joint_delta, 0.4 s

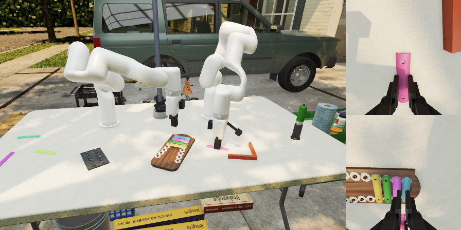R joints -26 53 90 128 -61 66 -143, 319 36 870, 2 3 -100, -86 50 0, 7. L joints -45 17 55 144 -29 29 94, 440 237 788, 0 0 -100, 86 -51 0, 17. Camera 1308 -144 1360, -90 16 -41, 17 99 0

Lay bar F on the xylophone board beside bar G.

R500500500500500500500501 L501504488499491496500499
